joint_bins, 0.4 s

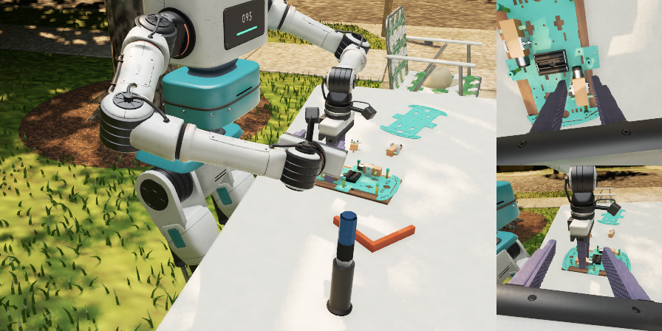R joints 67 62 -83 88 -22 73 -90, 416 -148 215, -21 95 -24, 97 17 -18, 77. L joints 65 20 -84 103 -113 92 78, 388 38 38, 0 0 -100, -3 -100 0, 41. Torso joints 352. Base. Camera 742 -1046 658, -44 77 -47, 87 49 -1

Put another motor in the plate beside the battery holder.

128 128 128 128 128 128 128 152 138 128 137 136 141 141 133 83 128 128 128 128
